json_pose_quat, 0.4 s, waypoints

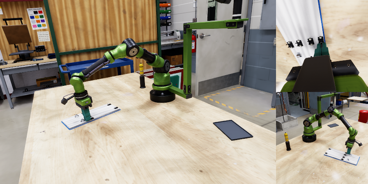R 510 52 23, -7 -3 -100, -26 97 -1, 6. Camera 621 1013 473, -38 -86 -33, -90 43 -8
{"arm": {"position": [0.510, 0.052, 0.023], "rotation": [0.037, 0.132, -0.991, 0.010], "gripper": 0.006}}

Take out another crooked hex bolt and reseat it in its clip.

{"arm": {"position": [0.510, 0.052, 0.022], "rotation": [0.037, 0.132, -0.991, 0.009], "gripper": 0.021}}
